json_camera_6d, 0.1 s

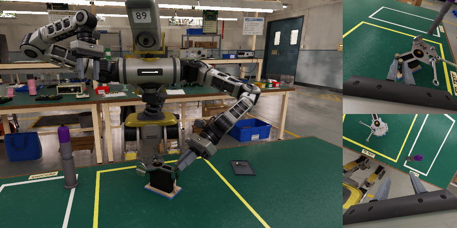R -307 -140 832, 4 100 4, -58 5 -81, 52. L 29 172 750, -74 65 -19, -40 -19 89, 13. Base. Camera 1234, -1 -96 -28
{"right": {"position": [-0.307, -0.140, 0.832], "rotation": [0.810, -0.007, -0.586, -0.585, 0.054, -0.809], "gripper": 0.052}, "left": {"position": [0.029, 0.172, 0.750], "rotation": [-0.545, -0.735, -0.403, -0.402, -0.193, 0.895], "gripper": 0.013}, "base": [0.000, 0.000, 0.000]}

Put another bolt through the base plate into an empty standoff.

{"right": {"position": [-0.307, -0.140, 0.832], "rotation": [0.810, -0.007, -0.586, -0.585, 0.054, -0.809], "gripper": 0.052}, "left": {"position": [0.029, 0.172, 0.750], "rotation": [-0.544, -0.736, -0.403, -0.402, -0.193, 0.895], "gripper": 0.009}, "base": [0.000, 0.000, 0.000]}
